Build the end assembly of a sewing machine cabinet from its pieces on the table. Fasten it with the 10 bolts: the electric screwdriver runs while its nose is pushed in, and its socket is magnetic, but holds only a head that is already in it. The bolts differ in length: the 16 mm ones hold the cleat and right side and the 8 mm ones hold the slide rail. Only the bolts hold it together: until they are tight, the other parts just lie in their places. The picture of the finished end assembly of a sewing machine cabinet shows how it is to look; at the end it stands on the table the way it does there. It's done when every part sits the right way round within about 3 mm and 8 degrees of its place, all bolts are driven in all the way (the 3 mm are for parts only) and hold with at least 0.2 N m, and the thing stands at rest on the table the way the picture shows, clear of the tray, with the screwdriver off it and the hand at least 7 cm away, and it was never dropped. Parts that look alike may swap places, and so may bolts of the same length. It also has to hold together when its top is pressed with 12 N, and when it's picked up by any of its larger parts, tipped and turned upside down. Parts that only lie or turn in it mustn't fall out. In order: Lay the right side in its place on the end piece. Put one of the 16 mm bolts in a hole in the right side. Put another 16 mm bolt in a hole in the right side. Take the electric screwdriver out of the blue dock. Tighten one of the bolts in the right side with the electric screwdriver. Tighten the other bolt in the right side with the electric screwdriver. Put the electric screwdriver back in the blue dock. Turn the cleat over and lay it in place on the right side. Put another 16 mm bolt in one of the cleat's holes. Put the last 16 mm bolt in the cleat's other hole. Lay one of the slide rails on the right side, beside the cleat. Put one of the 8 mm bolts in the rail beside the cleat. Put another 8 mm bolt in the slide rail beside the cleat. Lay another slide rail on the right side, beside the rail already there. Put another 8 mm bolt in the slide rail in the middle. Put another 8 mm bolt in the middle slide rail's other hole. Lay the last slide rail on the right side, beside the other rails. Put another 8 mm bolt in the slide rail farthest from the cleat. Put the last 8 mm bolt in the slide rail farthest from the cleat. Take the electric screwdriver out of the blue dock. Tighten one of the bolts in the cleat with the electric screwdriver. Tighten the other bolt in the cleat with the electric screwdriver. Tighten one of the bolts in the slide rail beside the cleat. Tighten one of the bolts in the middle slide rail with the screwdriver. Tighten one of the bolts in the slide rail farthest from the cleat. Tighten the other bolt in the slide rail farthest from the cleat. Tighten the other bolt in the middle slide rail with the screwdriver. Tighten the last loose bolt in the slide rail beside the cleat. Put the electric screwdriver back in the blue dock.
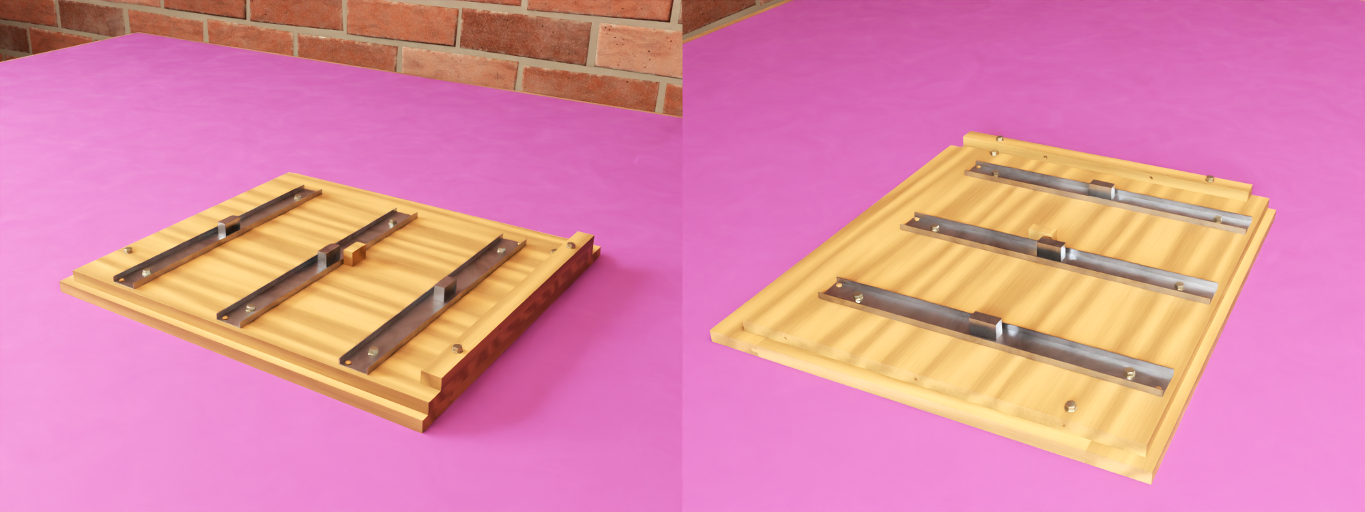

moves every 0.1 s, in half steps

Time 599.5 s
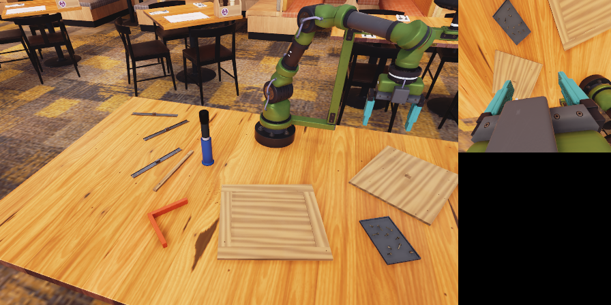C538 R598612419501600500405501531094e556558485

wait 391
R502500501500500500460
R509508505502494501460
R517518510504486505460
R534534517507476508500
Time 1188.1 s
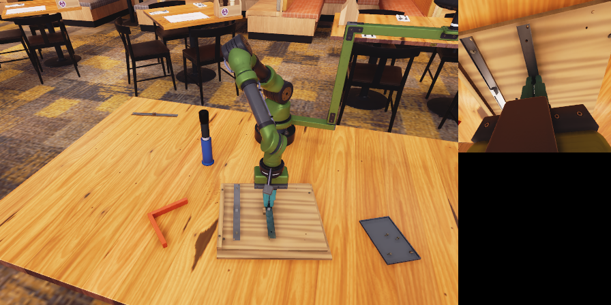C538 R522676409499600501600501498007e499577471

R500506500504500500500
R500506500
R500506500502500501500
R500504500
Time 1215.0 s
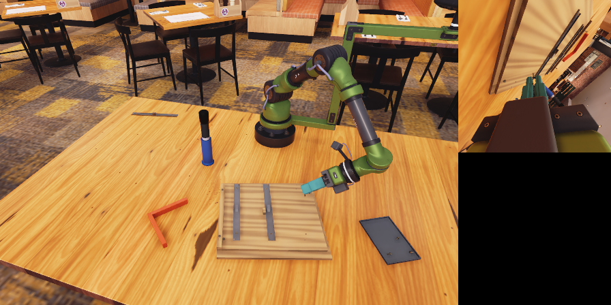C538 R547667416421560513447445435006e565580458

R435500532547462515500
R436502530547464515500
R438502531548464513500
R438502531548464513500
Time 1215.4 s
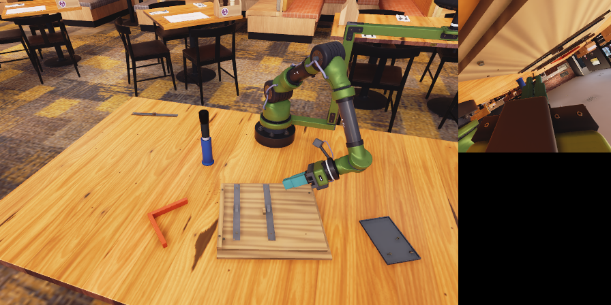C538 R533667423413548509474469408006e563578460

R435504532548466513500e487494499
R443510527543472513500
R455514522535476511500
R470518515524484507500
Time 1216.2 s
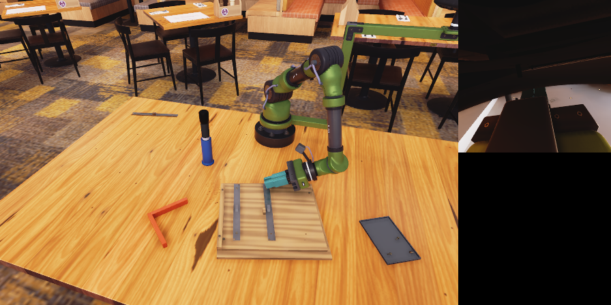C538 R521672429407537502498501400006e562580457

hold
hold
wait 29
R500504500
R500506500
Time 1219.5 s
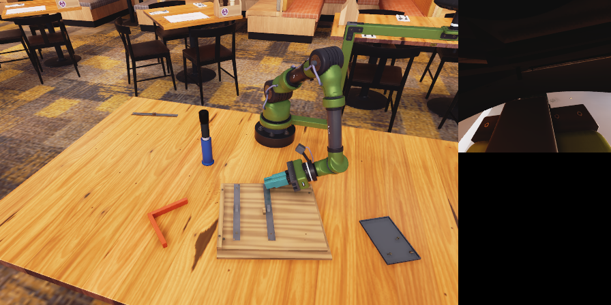C538 R521673429407537502498501400006e562581457

R500506500
R500504500
R500504500
hold
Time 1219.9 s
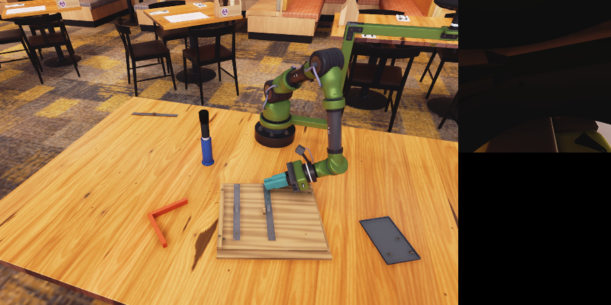C538 R521674429407537502498501400006e562581456

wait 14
R500502500
hold
R500502500
R500502500
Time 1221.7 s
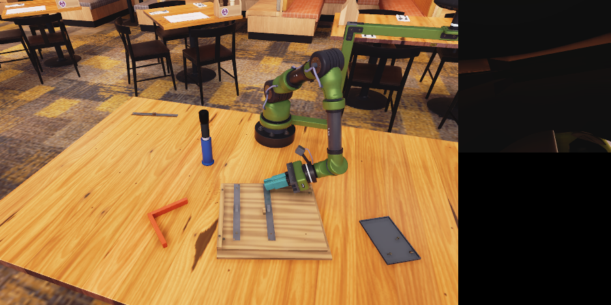C538 R521674429407537502498501400006e562582456

hold
R500502500
R500502500
R500502500
R500502500
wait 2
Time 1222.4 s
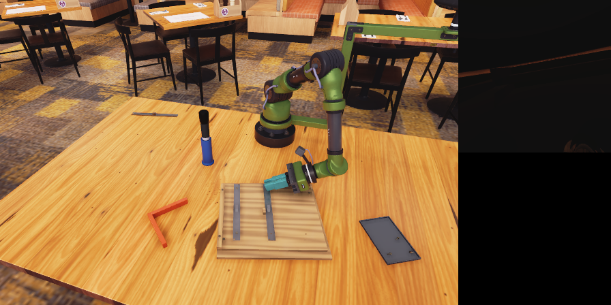C538 R521675429407537502498501400006e563582456

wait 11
R500502500498500499516
hold
R500502500500500500500
hold
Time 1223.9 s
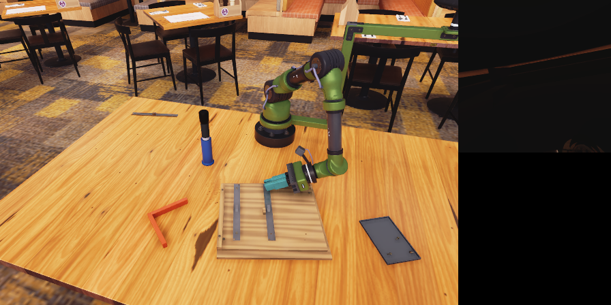C538 R521675429407537502498500400008e563582456

hold
hold
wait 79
R500498500
R500494500
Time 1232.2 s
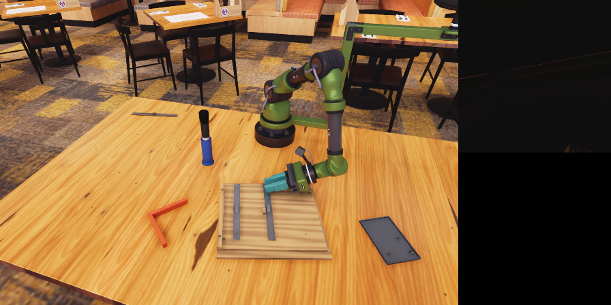C538 R521675429407537502498500400022e563582456

R501486498501500498500
R506480497502500497500
R521476487503502490500
R540476475505502482500
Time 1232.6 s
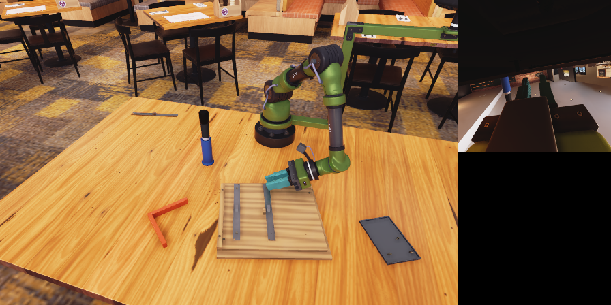C538 R523671428408540503497502400022e562579458

R559478462510502471500
R575484453514504464500
R584490447515504458500
R588496442513504452500
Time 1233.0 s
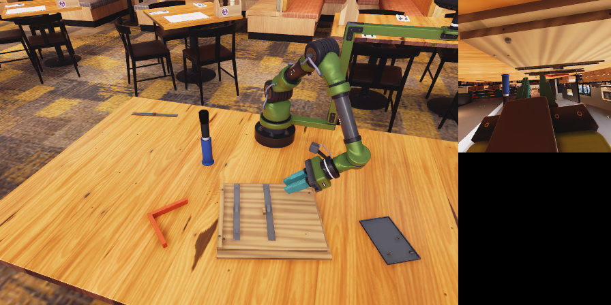C538 R538668418421561510496511401022e559576460

R591496442511504449500
R593498443511504449500
R594500441509502445500
R595502439507504444500
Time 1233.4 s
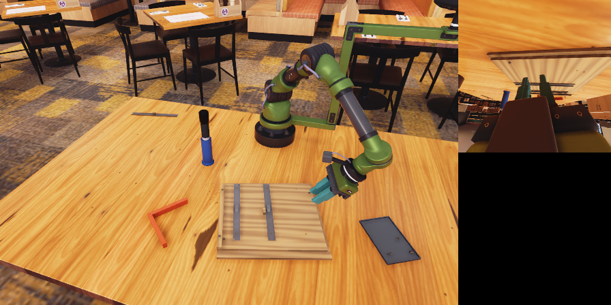C538 R558667406450585517500520402022e555579455

R597504440503504442500
R599508439502506441500
R598512438499506442500
R597514440497508441500
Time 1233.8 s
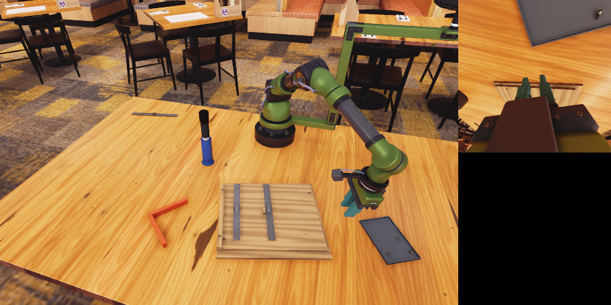C538 R579668393490597520505521402022e551588448

R597516440493510440500
R597516440490512441500
R597518443487514442500e472554472
R595520444486516444500
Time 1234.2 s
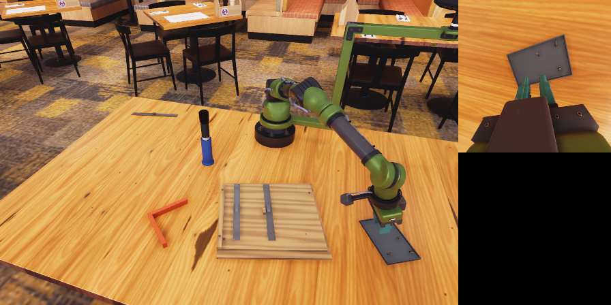C538 R599671381532594513505512401022e547600441

R584518447485518450500
R574516452485518457500
R555514465488514468500
R536512477492510477500
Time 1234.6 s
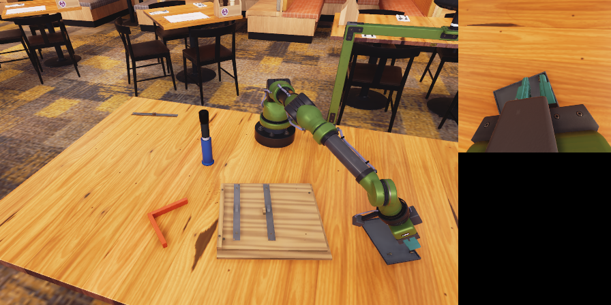C538 R615674371560580499496502400022e544609438

R520506489495506488500
hold
R502502501
hold
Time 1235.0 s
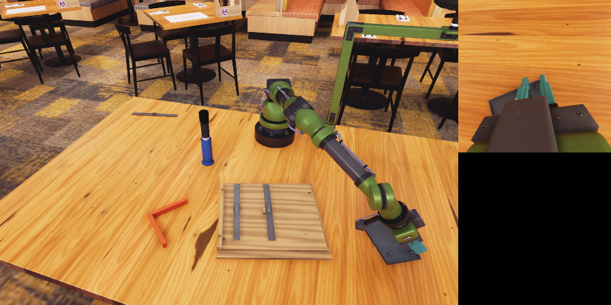C538 R617674369564577496494500400022e544611437

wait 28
R500500500500500500490
R500504500
R500508500
R500510500
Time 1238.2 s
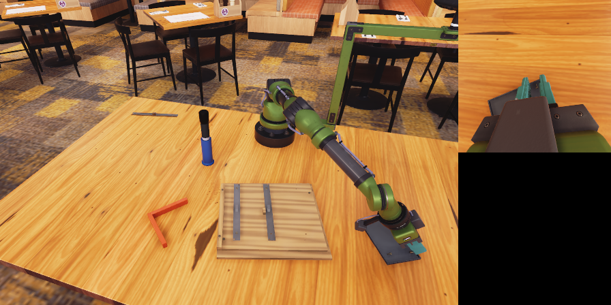C538 R617675369564577496494500400022e544611437

R500512500500498500500
R498516499
R500518500
R499518502
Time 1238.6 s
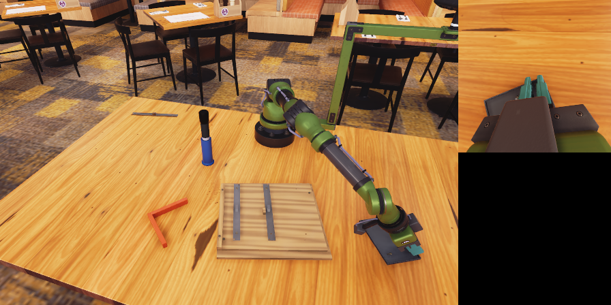C538 R617678369564577497495500400012e544614437

R499514502
R500508500
hold
R500502500
R500502500500500500488
hold
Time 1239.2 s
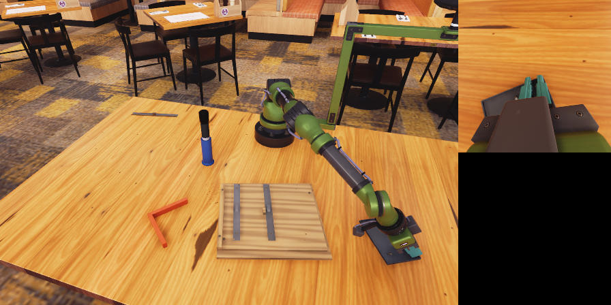C538 R617680369564577497495500400012e544614437

hold
hold
hold
hold
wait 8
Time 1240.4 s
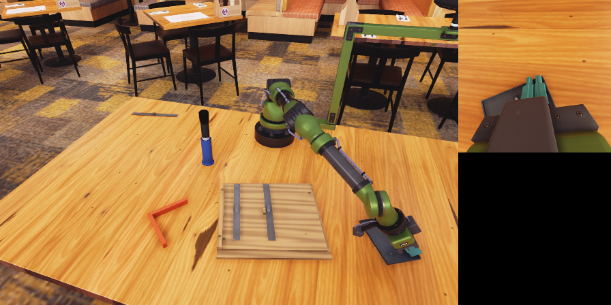C538 R617680369564577497495500400006e544614437

hold
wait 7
R500498500
R499494502
R498484503
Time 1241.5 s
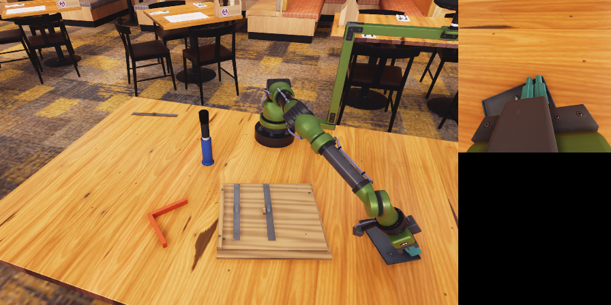C538 R617680369564577497495500400006e544614437

R494482506
R490488510
R488498514
R488508514500502500500
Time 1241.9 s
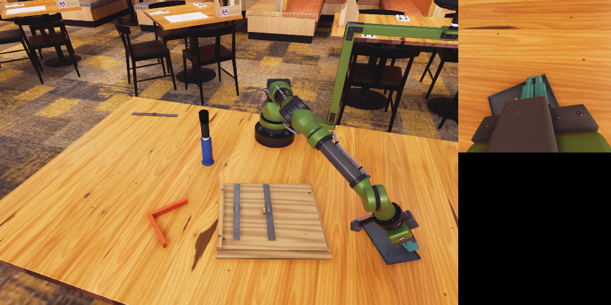C538 R615677371564577497494500400006e540610438

R490516510
R493514505
R499508502
R500504500
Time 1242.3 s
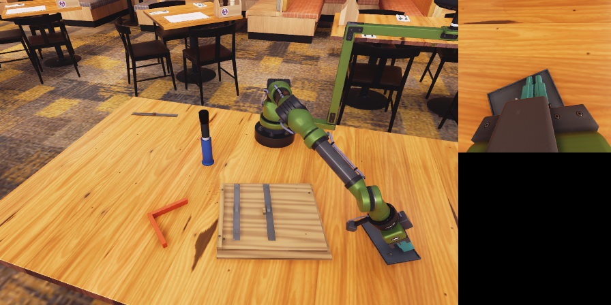C538 R614680373564577496494500400006e538610438

hold
hold
R500500500
R500500500500500500516
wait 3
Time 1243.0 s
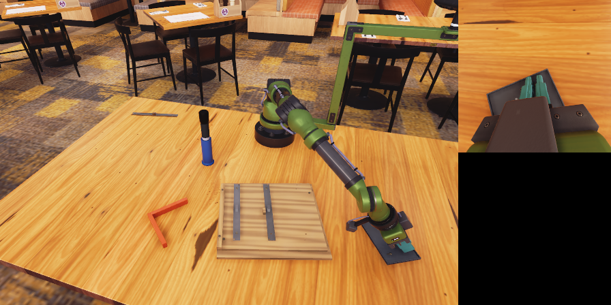C538 R613680373564577496494500400017e538610438

hold
hold
hold
hold
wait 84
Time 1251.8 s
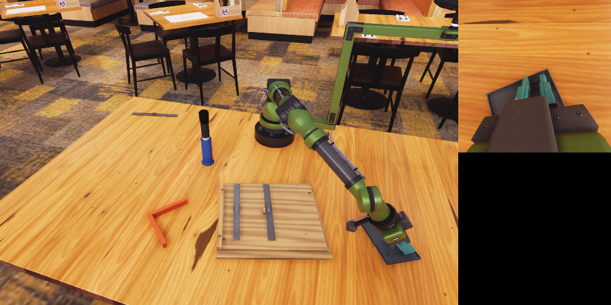C538 R614680373564577496494500400022e538610438

hold
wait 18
R498498499500500504500
R496500500501500514500
R492502502503500527500
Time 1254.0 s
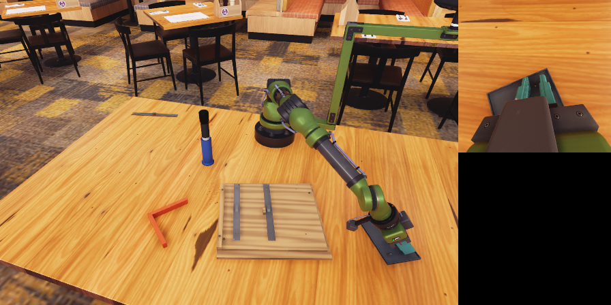C538 R613680373561579496494500400022e540609438

R487502502504502537500
R484504500502502545500
R484504500503502548500
R485506503503502548500
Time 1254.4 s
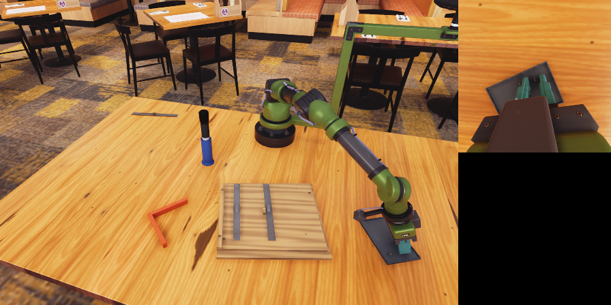C538 R610681373534594498492501400022e554607440

R487504502502500540500
R490504501502500529500
R495502501502500517500
R497504501
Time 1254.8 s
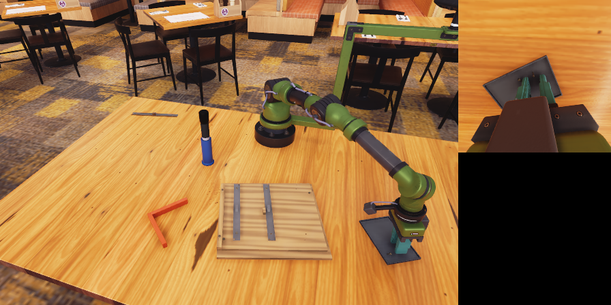C538 R608681373512599499492500400022e565612442

R500504500
R500506500
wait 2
R500502500500500500478
hold
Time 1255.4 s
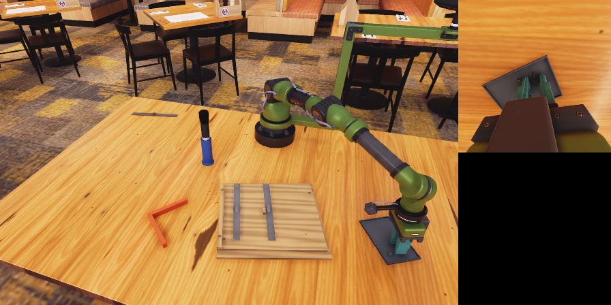C538 R608682373512599499492500400022e565613442

hold
hold
hold
hold
hold
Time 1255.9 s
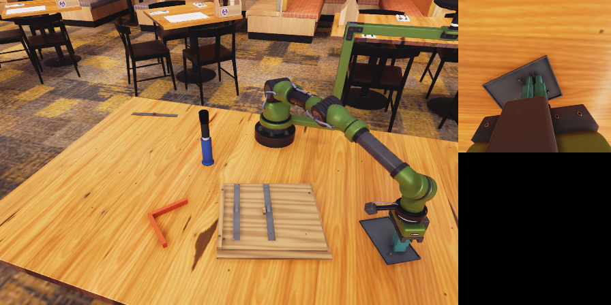C538 R608682373512599499492500400006e565613442

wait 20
R500500500
R500498500
R500490500
R496480500501500503500
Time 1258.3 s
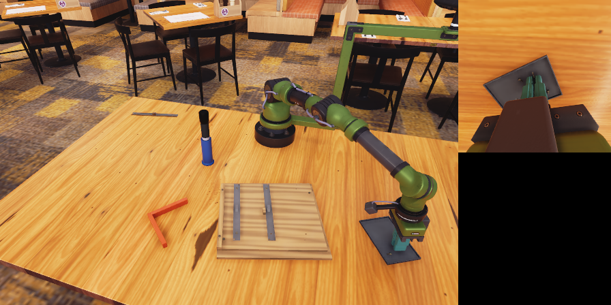C538 R608681373512599500492501400006e565612442

R480472502499500509500
R461468508501498519500
R434466511502498529500
R411468511503496539500
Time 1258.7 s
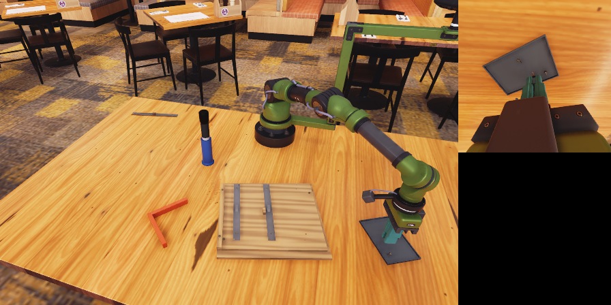C538 R597674375496600500493500400006e565607443

R393470510501496547500
R388474510501496551500
R386476510502496552500
R386480510504498553500
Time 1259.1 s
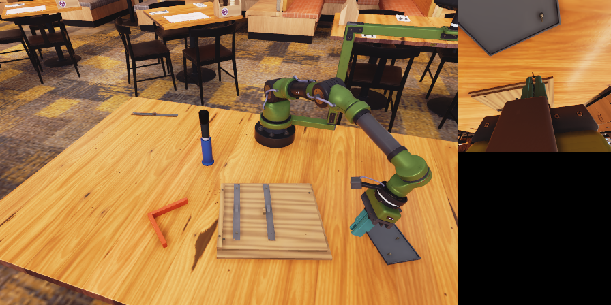C538 R573669377461592501496499400006e565600446

R383484511502498552500
R382490513502498552500
R384494514503498550500
R386496513502498549500e498498499
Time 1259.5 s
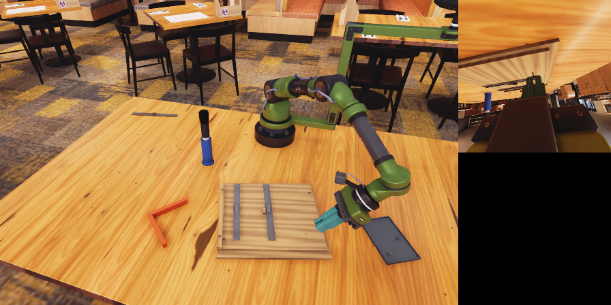C538 R549666380430571502498500400006e566597447

R386500513503498548500
R389502512504500546500
R402508510504500541500
R420514507501500535500
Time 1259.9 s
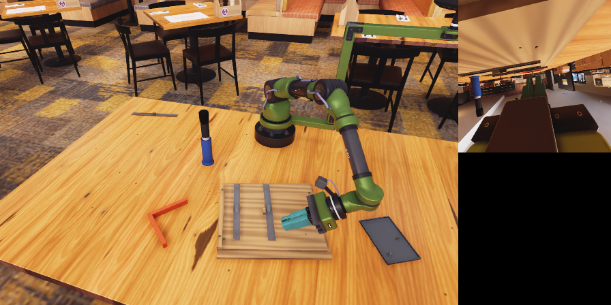C538 R527667382411546503498501400006e565599446

R443520507501500526500
R466522506501500514500
R485518503500500507500
R495512501
